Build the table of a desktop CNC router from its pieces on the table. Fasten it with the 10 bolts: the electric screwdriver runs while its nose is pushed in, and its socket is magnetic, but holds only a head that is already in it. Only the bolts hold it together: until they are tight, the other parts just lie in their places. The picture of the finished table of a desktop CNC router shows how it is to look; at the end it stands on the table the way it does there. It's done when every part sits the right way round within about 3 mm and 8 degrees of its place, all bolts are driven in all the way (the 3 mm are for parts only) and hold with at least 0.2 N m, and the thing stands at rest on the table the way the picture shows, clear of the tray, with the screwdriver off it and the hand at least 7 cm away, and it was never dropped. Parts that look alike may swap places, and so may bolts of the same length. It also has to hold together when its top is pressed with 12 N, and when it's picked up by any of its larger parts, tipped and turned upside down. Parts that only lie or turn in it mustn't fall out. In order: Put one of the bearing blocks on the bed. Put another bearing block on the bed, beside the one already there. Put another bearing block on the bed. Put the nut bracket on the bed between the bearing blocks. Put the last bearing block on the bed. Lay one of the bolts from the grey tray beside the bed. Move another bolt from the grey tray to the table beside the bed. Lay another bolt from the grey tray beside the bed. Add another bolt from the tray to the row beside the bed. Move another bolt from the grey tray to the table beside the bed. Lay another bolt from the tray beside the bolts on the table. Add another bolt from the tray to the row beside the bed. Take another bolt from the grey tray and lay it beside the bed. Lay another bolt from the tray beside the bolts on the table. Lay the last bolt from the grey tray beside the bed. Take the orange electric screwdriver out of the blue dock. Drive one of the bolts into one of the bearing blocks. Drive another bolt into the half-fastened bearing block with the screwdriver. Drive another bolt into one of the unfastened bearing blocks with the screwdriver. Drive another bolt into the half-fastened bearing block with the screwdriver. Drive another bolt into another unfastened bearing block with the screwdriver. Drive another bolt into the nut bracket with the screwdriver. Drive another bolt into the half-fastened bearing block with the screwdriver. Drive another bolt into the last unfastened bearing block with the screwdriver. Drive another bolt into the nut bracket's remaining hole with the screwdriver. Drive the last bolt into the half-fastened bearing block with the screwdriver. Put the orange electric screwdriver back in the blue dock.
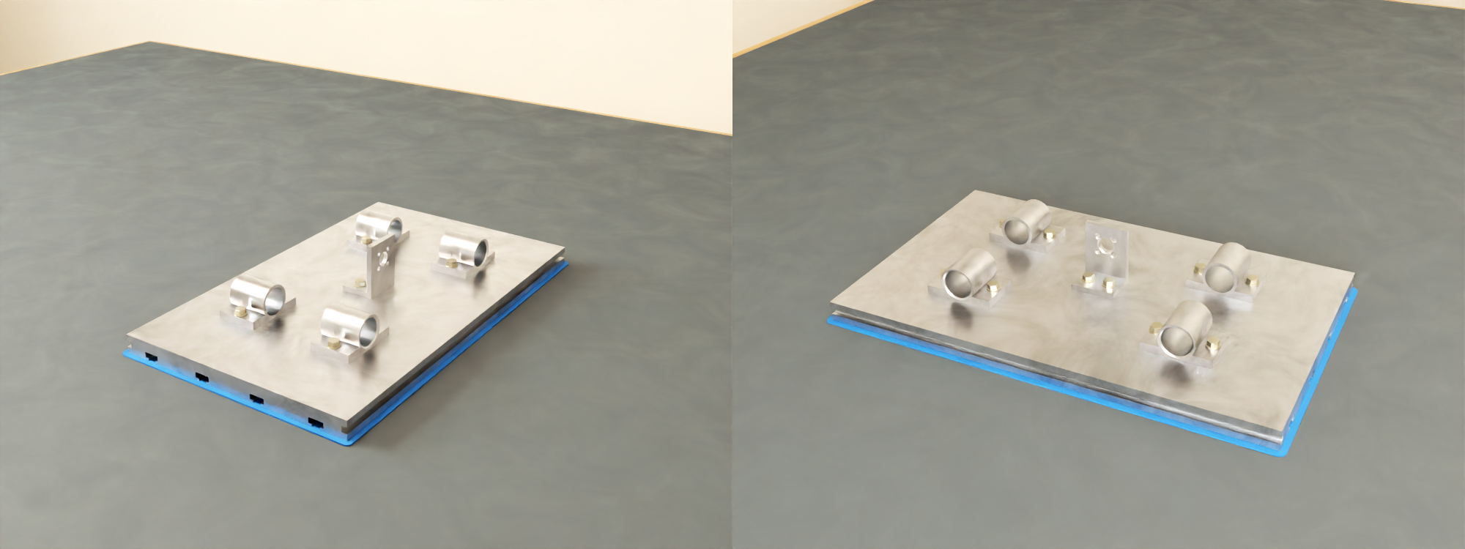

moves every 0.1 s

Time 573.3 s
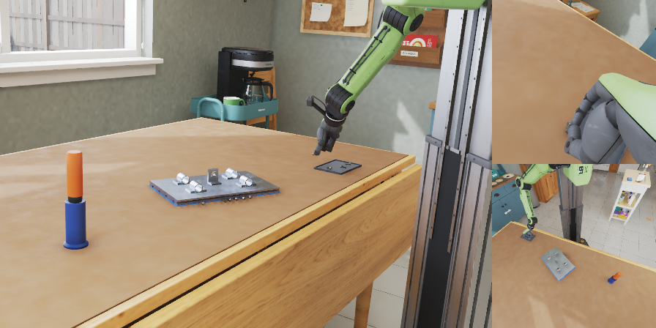C514 R560606691473596492520513597000t518539607i519553608m506545563r490543556e609496667

R470487492498482501500
R470487491498482501500
R470488489498482501500
R471488487498482501500
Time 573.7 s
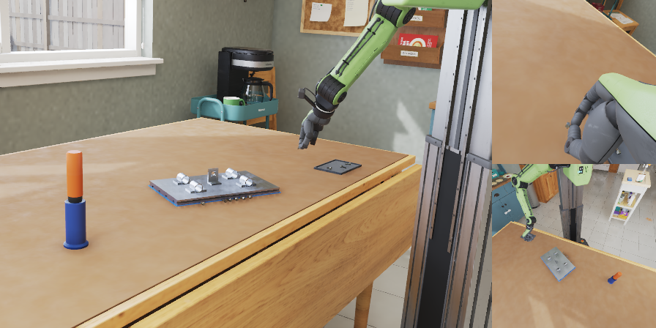C514 R547601686476595482493516598000t518539607i519553608m506545563r490543556e604492672

R473488486498482501500
R476489486499482501500
R478489485499482501500
R481489485499482501500
